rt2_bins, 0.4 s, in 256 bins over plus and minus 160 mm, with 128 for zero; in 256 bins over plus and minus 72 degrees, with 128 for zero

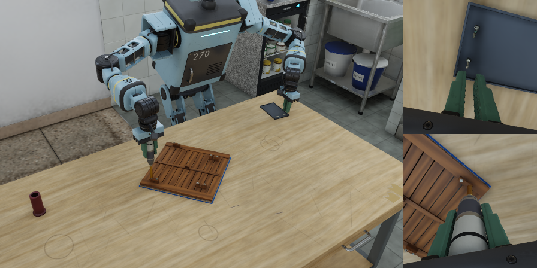R 481 -543 172, 1 0 -100, 2 -100 0, 31. L 365 336 31, 0 0 -100, -99 12 0, 12. Base. Camera 1628 -1096 1143, -67 47 -57, 56 83 3

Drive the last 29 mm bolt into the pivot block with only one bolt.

0 128 126 129 128 128 128 252 128 128 128 128 128 128 227 128 128 128
